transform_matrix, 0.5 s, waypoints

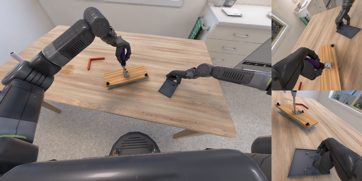R 482 -270 35, -13 28 -95, 87 49 2, 2, tips 17 35 106, 18 59 107, 6 43 74, -10 40 66, -22 39 60. L 543 38 206, -2 9 -100, -66 75 8, 27, tips 16 -26 124, 23 -64 124, 6 -70 124, -10 -43 56, -22 -42 51. Base. Head -3 53. Camera 107 -7 556, 53 -3 -85, -6 -100 0
right matrix: -0.467 0.874 -0.132 0.482 0.828 0.485 0.282 -0.270 0.311 0.023 -0.950 0.035; gripper: 0.002; thumb: 0.017 0.035 0.106; index: 0.018 0.059 0.107; middle: 0.006 0.043 0.074; ring: -0.010 0.040 0.066; little: -0.022 0.039 0.060
left matrix: -0.750 -0.661 -0.024 0.543 -0.660 0.745 0.091 0.038 -0.043 0.084 -0.996 0.206; gripper: 0.027; thumb: 0.016 -0.026 0.124; index: 0.023 -0.064 0.124; middle: 0.006 -0.070 0.124; ring: -0.010 -0.043 0.056; little: -0.022 -0.042 0.051
base: 0.000 0.000 0.000
head: -0.059 0.922

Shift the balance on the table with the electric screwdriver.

right matrix: -0.467 0.874 -0.133 0.482 0.828 0.485 0.282 -0.270 0.311 0.021 -0.950 0.034; gripper: 0.001; thumb: 0.018 0.035 0.106; little: -0.021 0.039 0.060
left matrix: -0.749 -0.662 -0.022 0.545 -0.661 0.744 0.097 0.038 -0.048 0.087 -0.995 0.200; gripper: 0.024; thumb: 0.016 -0.027 0.123; index: 0.023 -0.063 0.123; middle: 0.006 -0.068 0.124; ring: -0.010 -0.044 0.056; little: -0.021 -0.042 0.051
